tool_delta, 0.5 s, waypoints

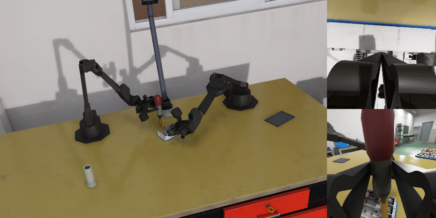R -119 919 1660, 81 -1 -58, -58 0 -81, 31. L -63 1056 1652, -51 45 73, -82 0 -57, 0. Camera 1095, -5 49 87, 99 10 0

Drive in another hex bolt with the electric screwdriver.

R499499500501500499490
